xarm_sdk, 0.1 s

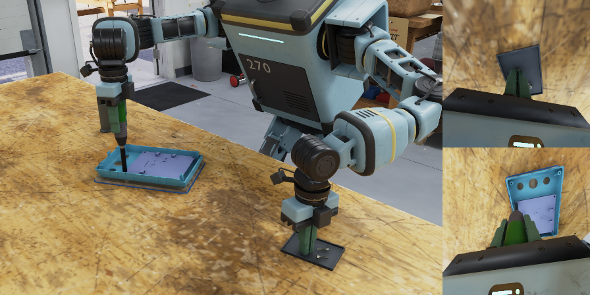R 622 -82 168, 1 0 -100, -84 -55 0, 34. L 523 440 15, 0 0 -100, -97 24 0, 3. Base. Camera 1156 832 597, -63 -64 -44, -71 71 -1
right.set_servo_cartesian([621.7, -81.8, 167.8, -179.8, -0.4, -56.9])
right.set_gripper_position(259)
left.set_servo_cartesian([522.6, 439.7, 15.1, 179.9, -0.1, -104.0])
left.set_gripper_position(22)
base.move(0.0, 0.0, 0.0)

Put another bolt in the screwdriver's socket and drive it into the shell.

right.set_servo_cartesian([621.8, -81.8, 163.1, -180.0, -0.2, -56.9])
right.set_gripper_position(182)
left.set_servo_cartesian([523.1, 439.7, 15.0, 179.9, -0.1, -104.1])
left.set_gripper_position(2)
